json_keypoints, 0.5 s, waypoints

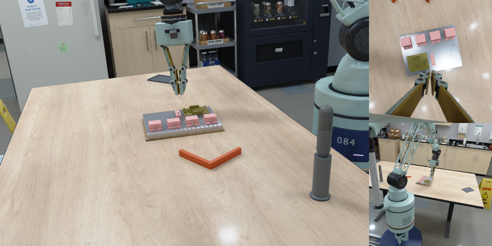R 224 -594 108, 8 5 -100, 27 -96 -3, 5. Base. Camera 1488 57 550, -83 -42 -38, -43 90 -6
{"arm": {"points": [213.8, -600.8, 227.2, 220.1, -582.5, 108.1, 226.9, -606.3, 107.4]}, "base": [0.0, 0.0, 0.000]}

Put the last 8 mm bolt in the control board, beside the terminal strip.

{"arm": {"points": [309.2, -540.0, 198.6, 296.1, -529.2, 79.4, 303.0, -548.0, 78.6]}, "base": [0.1, 0.0, 0.000]}
